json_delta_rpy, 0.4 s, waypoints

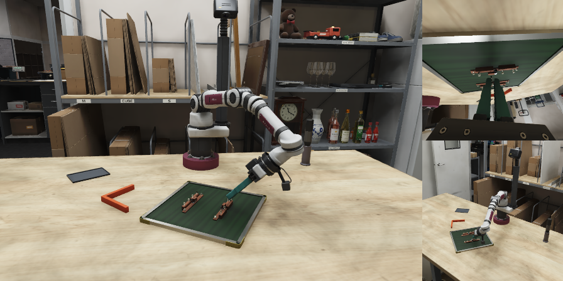R 458 52 819, -23 -66 -72, 83 -51 20, 6. Camera 1264 -126 1212, -96 13 -25, 13 99 2

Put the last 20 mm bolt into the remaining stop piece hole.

{"arm": {"position": {"x": 0.4, "y": 1.9, "z": -4.3}, "rotation": {"roll": -0.2, "pitch": -0.4, "yaw": 0.1}, "grip": 0.00}}
